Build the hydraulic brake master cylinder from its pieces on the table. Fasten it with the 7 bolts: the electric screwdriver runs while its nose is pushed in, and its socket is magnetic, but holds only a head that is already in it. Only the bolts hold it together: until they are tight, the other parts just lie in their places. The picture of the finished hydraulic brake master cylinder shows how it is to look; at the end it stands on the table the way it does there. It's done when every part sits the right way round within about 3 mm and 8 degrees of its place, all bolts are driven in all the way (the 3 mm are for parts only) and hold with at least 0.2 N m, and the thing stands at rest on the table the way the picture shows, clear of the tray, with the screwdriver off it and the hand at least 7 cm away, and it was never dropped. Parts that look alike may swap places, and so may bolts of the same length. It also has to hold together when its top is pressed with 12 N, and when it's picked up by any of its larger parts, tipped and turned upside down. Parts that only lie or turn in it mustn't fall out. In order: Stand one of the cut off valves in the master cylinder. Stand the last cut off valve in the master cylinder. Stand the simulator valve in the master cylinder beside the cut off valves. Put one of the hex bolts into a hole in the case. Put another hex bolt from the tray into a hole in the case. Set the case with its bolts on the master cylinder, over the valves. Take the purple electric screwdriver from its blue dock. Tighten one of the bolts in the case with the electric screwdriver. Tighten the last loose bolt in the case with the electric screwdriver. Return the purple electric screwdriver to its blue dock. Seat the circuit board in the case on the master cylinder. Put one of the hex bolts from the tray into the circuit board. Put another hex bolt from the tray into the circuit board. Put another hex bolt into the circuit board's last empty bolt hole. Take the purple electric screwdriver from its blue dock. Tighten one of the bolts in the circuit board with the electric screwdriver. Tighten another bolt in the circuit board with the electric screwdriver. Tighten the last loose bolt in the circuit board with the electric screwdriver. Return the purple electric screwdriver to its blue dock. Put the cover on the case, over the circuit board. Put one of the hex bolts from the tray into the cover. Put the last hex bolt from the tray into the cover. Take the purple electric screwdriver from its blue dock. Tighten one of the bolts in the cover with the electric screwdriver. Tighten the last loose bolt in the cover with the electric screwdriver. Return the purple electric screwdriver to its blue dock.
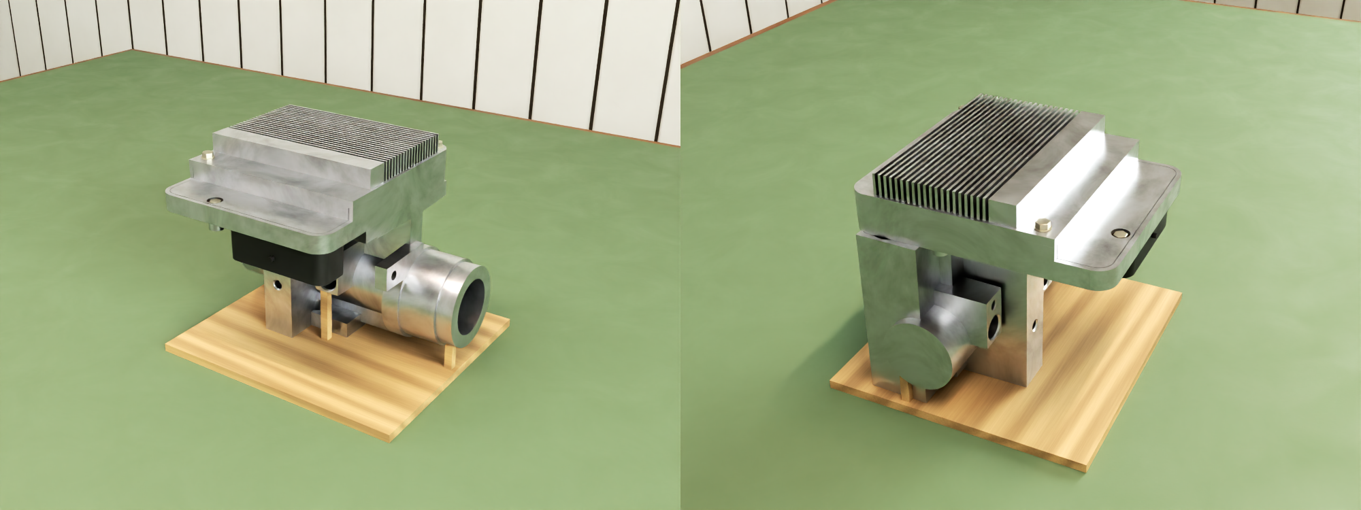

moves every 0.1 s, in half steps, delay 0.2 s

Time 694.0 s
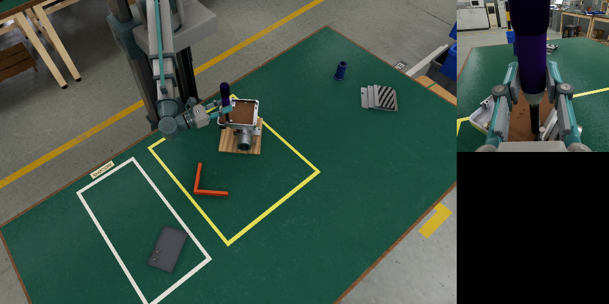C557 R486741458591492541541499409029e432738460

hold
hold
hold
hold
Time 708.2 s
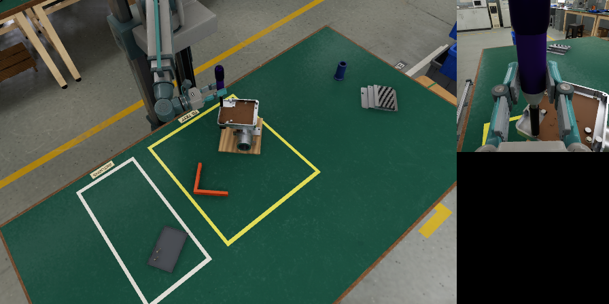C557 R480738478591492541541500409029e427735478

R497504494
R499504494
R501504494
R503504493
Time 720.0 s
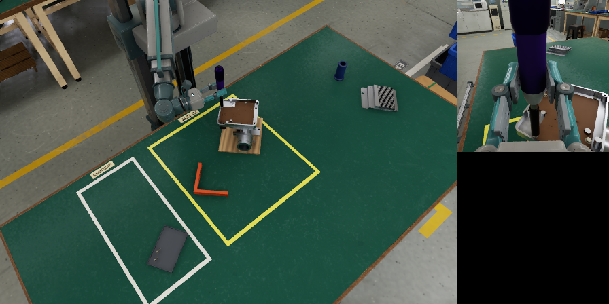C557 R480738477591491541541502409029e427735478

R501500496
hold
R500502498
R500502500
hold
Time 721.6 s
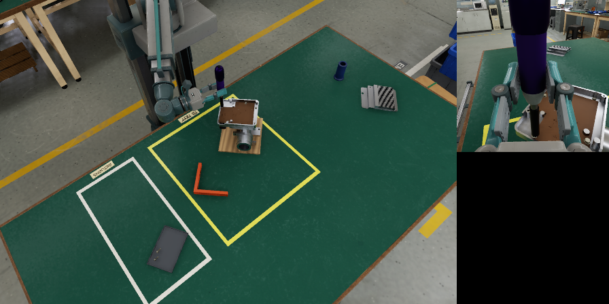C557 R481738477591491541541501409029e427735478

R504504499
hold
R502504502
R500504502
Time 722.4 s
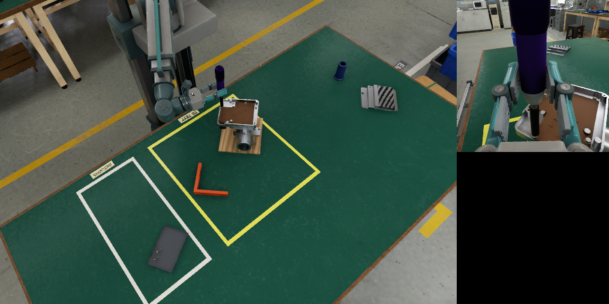C557 R481738477591492541541501409029e427735478

R497504496
R499502494
R499504494
R501502494
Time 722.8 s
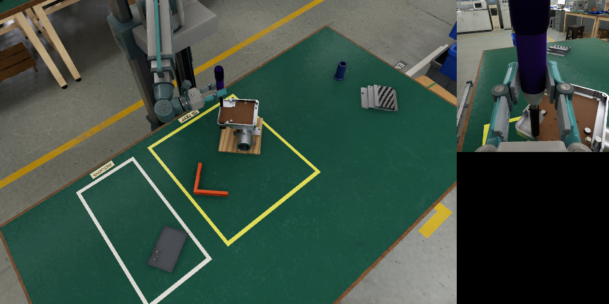C557 R480738477591491541541501409029e427736478

R501502496
R504504497
R506504499
hold
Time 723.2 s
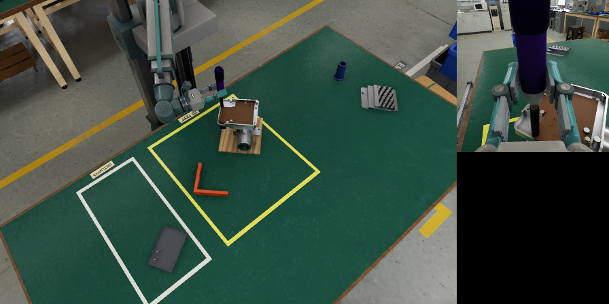C557 R480738477591491541541501409029e427736477

R504502501
R502502502
R500504502
R498504498
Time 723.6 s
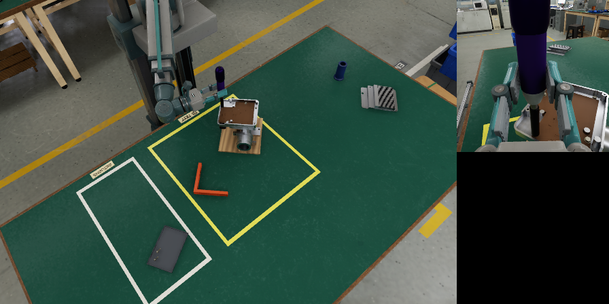C557 R481739477591492541541501409029e427736478

hold
hold
hold
hold
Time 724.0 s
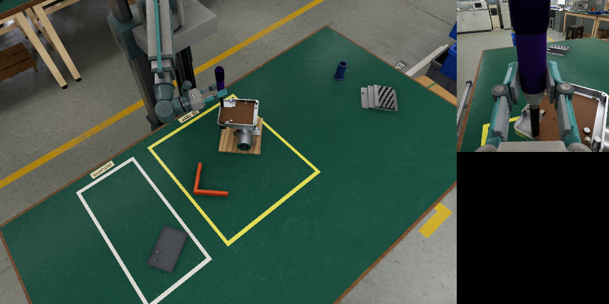C557 R481739477591491541541501409029e427736478

hold
hold
hold
R500504500
R500506500
R500508500
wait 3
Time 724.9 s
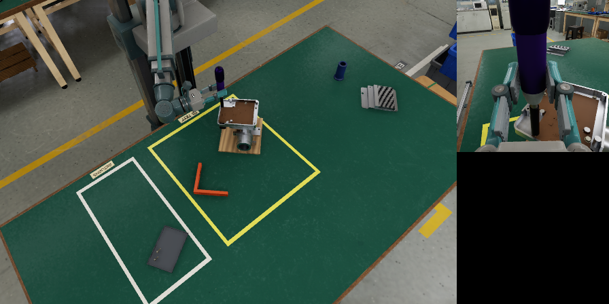C557 R481739477591491541541500409029e427736478

R500506498
hold
hold
R502508498
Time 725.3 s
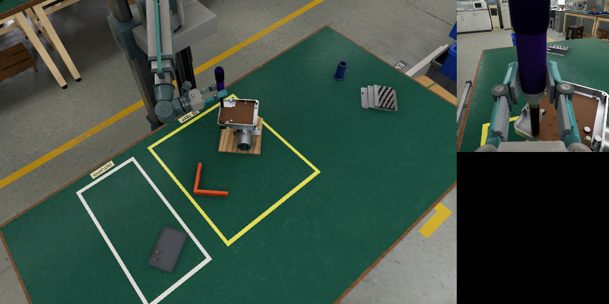C557 R481739477591491541541500409029e427737478

hold
hold
hold
R500506500
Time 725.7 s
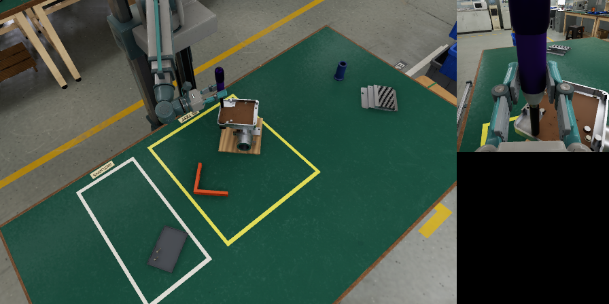C557 R481740477591491541541501409029e427737478

hold
R500508500
hold
hold
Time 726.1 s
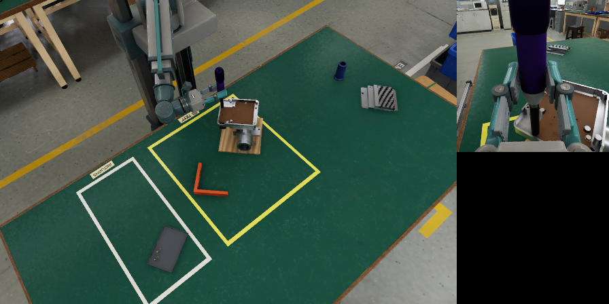C557 R481740477591491541541501409029e427737478

hold
hold
R500506498
R500508498
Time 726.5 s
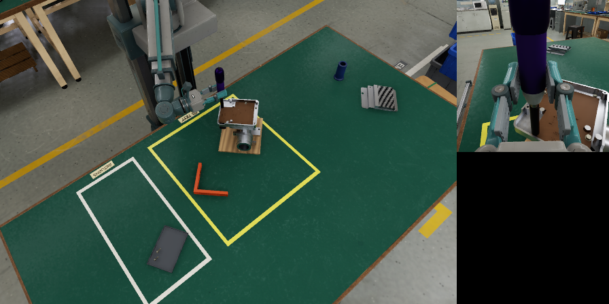C557 R481740477591491541541500409029e427737478

hold
hold
hold
hold
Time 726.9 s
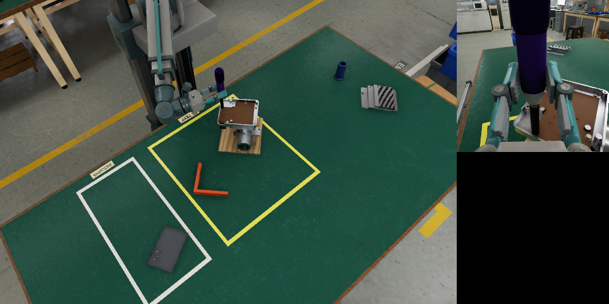C557 R481740477591491541541501409029e427738478

R502508500
hold
hold
hold
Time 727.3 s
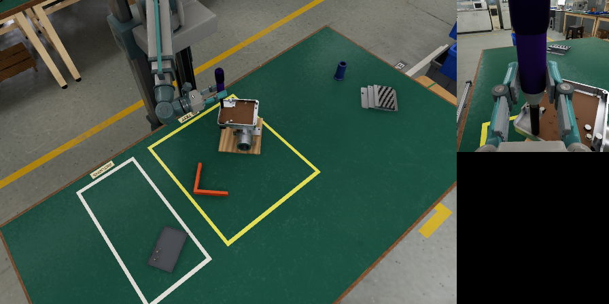C557 R481741477591491541541501409029e427738478

hold
hold
hold
R500508498
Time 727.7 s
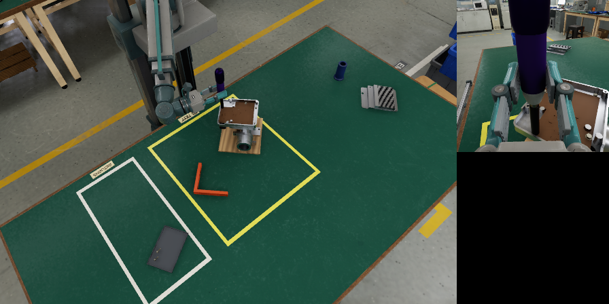C557 R481741477591491541541501409029e427738478

hold
hold
hold
hold
hold
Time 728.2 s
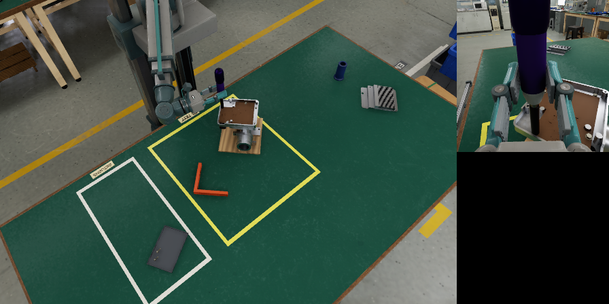C557 R480741477591490541541501409029e427738478

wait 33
R502506500
R502502500
R502496500
R502488498
R502478498
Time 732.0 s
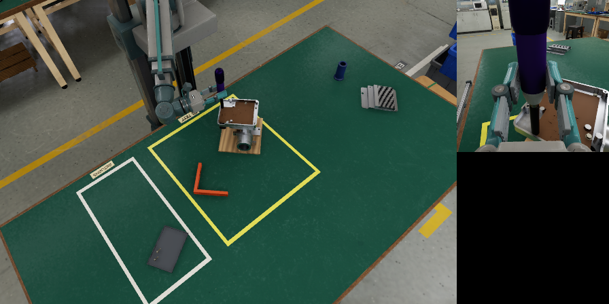C557 R481741477591491541541501409029e427738478

R502466498
R513454506
R539452523
R571460539
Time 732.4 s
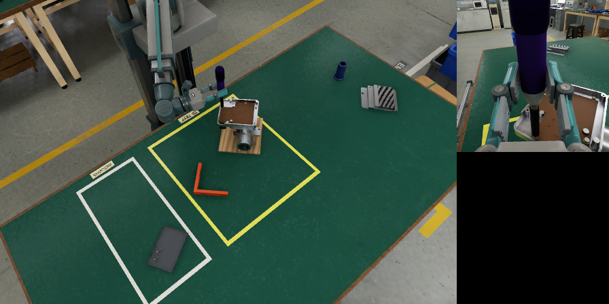C557 R481738477591492541541501409029e427735478

R598470554
R612482562
R619494564
R619500566
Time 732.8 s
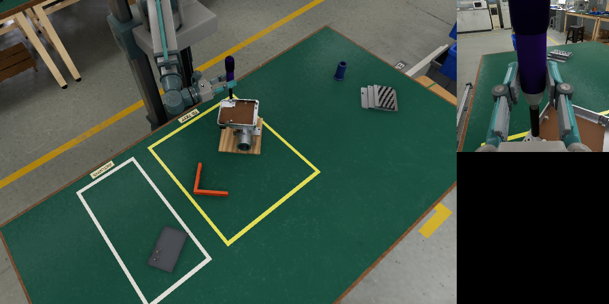C557 R492731483591492541541501409029e434729482

R621504564
R621506564
R623508564
R623510566
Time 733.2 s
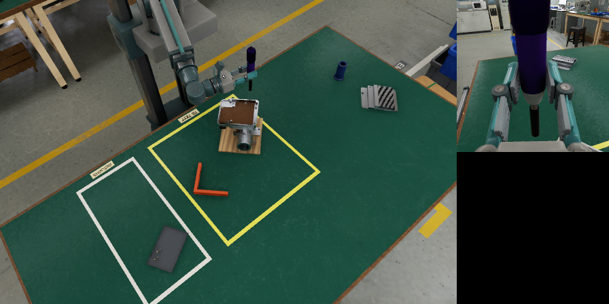C557 R512731493591492541541501409029e450729491

R623514566
R623516566
R623516564
R624516563
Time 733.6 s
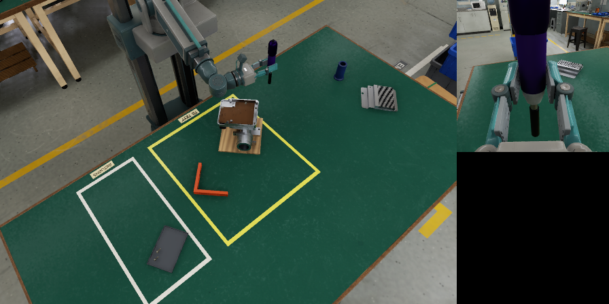C557 R532732503591492541541501409029e465730499

R624516563
R625516565
R625514567
R625514567
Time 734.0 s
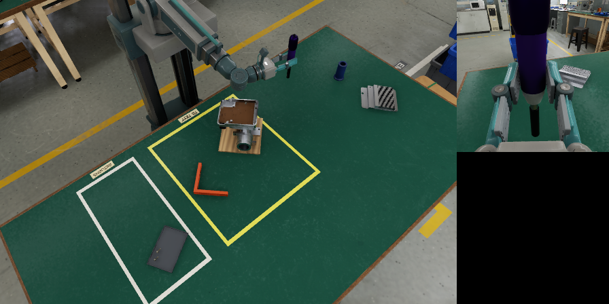C557 R552735513591492541541501409029e482732507

R625512565
R624510563
R624508561
R624506561
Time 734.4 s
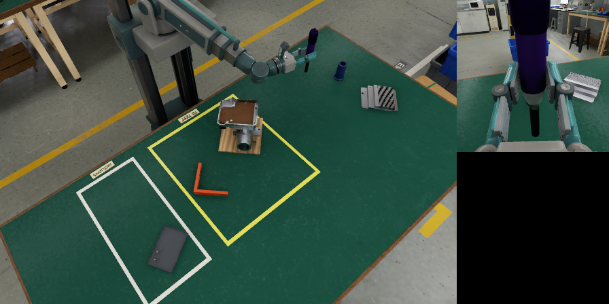C557 R573737524591492541541501409029e500734514

R624504559
R622506560
R624510559
R619514558
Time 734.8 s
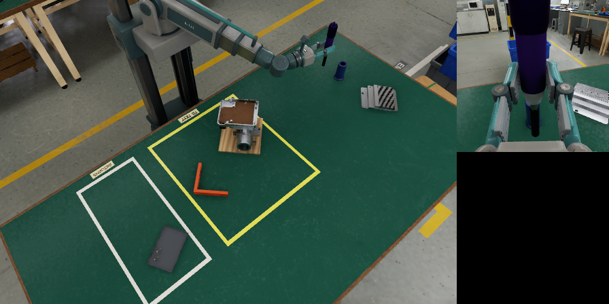C557 R593738534591492541541501409029e518736521

R613516555
R589520548
R558526534
R528528517
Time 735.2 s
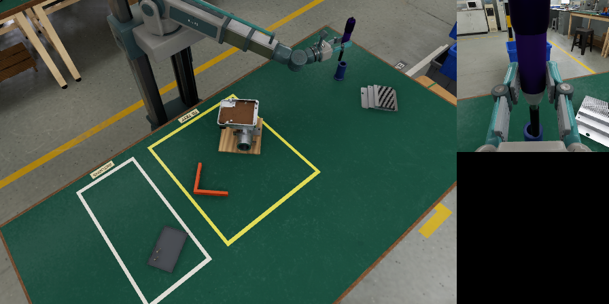C557 R610740542591492541541501409029e536738528

R509520506
hold
R500502500
hold
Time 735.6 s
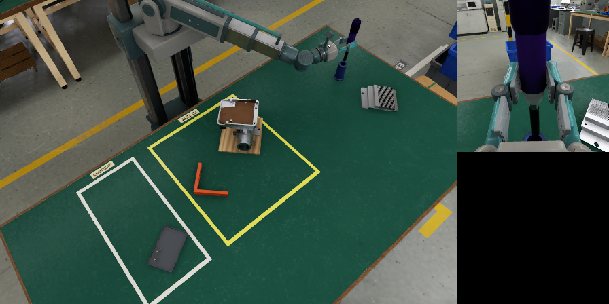C557 R617744546591491541541501409029e543742531

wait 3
R498504500
R498516500
R496532501
R496546499500500498500
R496558501
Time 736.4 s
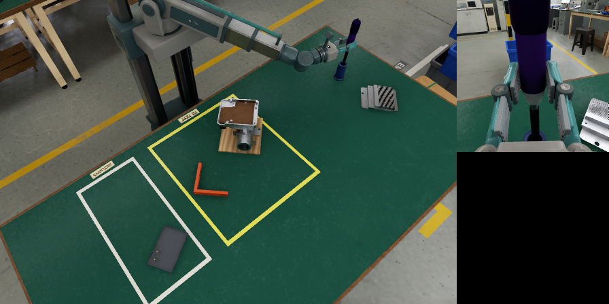C557 R617745546591492541541501409029e543743531

R494568501
R496572503500500498500
R498572502
R500562502
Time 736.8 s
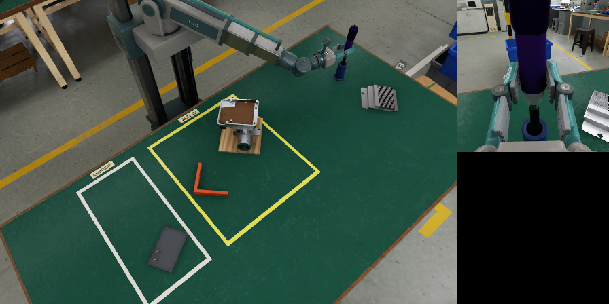C557 R616752546591491541541500409029e542751531

R500548502
R500534502
R500524500
R502516500
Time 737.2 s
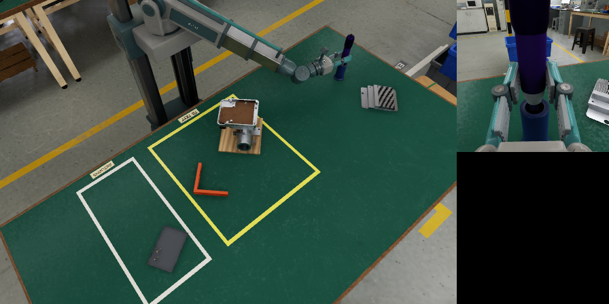C557 R616764546591490541541500409029e543760531

hold
R500504500
hold
hold
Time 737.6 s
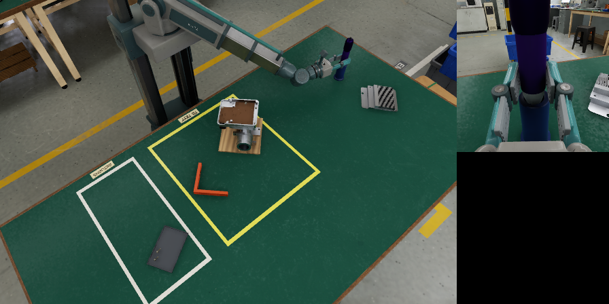C557 R616768546591490541541500409029e543763531

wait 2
R500500500
R500502500
hold
R500502498
R500504498
